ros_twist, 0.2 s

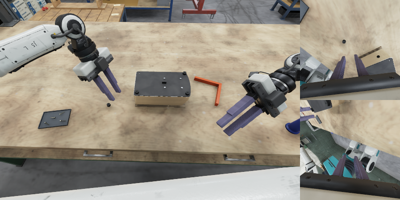R 292 -252 891, -41 76 -50, -45 -65 -62, 30. L 491 106 844, -19 -27 -94, 86 -51 -2, 34. Base. Head -5 55. Camera 142 -7 1275, 58 -5 -82, -9 -100 0

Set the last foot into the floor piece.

right_twist: {linear: {x: 0.000, y: 0.000, z: 0.000}, angular: {x: 0.00, y: 0.00, z: 0.00}}
right_gripper: {position: 0.030}
left_twist: {linear: {x: 0.007, y: 0.118, z: -0.090}, angular: {x: 0.15, y: -0.15, z: 0.49}}
left_gripper: {position: 0.034}
cmd_vel: {linear: {x: 0.000, y: 0.000}, angular: {z: 0.00}}
head: {pan: 0.00, tilt: 0.00}
